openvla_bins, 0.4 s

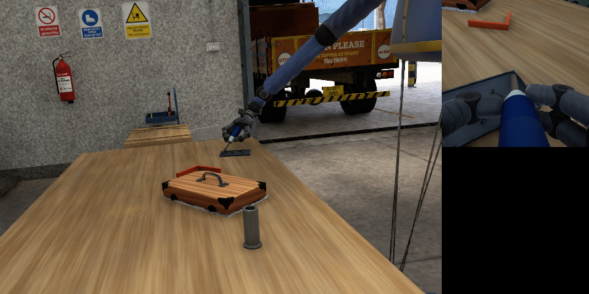R 52 -33 1917, -48 67 -56, -81 -10 58, 20, tips 0 -22 158, 15 20 160, -15 21 160. Base. Camera 1222, -8 -97 -23

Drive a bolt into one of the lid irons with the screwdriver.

137 118 140 128 128 128 9 128 128 128 128 128 128 128 128 128 128 128 128
